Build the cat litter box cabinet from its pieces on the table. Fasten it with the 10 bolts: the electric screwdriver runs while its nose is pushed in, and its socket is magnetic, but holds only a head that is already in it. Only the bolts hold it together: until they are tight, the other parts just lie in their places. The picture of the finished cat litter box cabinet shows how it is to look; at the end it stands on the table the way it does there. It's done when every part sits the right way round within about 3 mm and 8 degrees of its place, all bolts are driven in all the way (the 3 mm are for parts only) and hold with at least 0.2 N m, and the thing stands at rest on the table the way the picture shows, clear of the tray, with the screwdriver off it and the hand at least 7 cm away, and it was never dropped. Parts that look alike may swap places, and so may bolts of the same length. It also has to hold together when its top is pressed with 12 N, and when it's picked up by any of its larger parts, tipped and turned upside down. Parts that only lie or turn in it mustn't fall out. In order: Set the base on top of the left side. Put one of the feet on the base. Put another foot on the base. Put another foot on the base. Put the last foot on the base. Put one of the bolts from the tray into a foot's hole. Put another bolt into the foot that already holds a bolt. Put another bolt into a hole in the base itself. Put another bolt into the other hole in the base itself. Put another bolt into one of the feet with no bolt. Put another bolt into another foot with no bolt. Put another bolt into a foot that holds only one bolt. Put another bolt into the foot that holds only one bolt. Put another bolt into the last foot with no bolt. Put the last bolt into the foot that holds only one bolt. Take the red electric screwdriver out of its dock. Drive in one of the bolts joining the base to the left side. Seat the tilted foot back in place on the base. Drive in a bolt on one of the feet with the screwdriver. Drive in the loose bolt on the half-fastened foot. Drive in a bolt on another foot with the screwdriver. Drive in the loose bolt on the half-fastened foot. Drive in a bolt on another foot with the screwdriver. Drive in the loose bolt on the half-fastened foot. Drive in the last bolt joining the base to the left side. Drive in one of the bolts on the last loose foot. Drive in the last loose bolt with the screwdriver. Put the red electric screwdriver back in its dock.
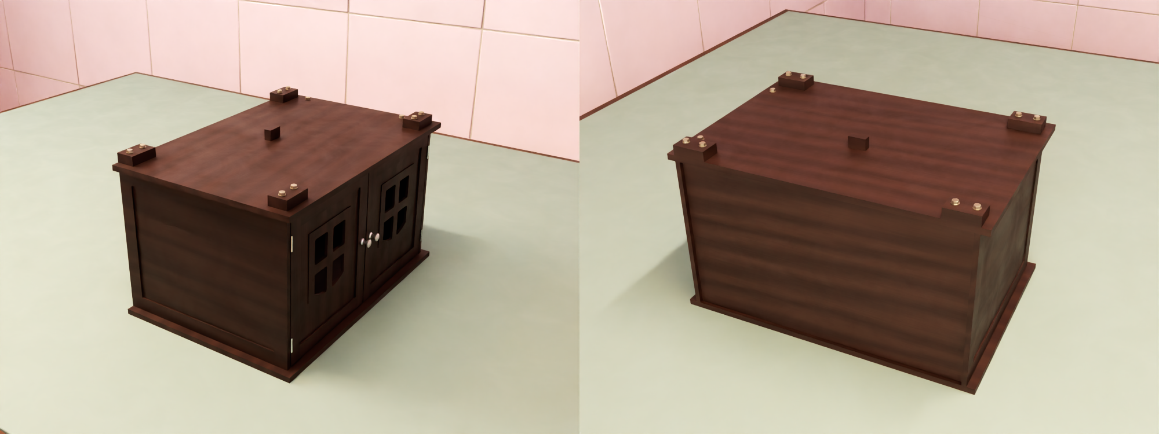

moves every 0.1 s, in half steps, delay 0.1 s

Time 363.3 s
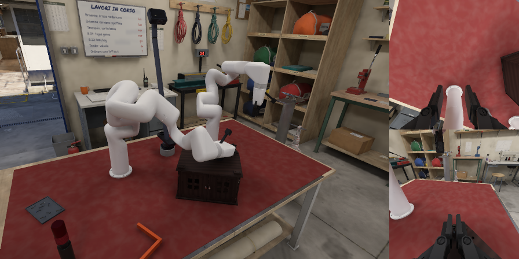C524 R555635499568525569571502430006e428563471 L598609566500600500455500410039e541571651

hold
hold
R501498498
R501496498
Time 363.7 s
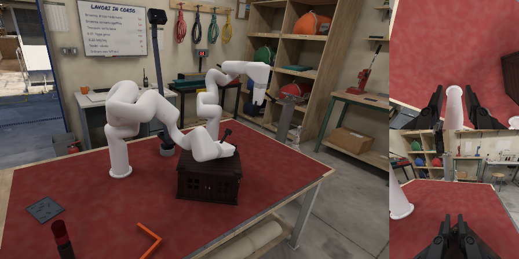C524 R555635499568525569571502430013e428563471 L598609566500600500455500410039e541571651

R498492496
R493490493501500503500
R483488479503502507500
R471488464504504512500
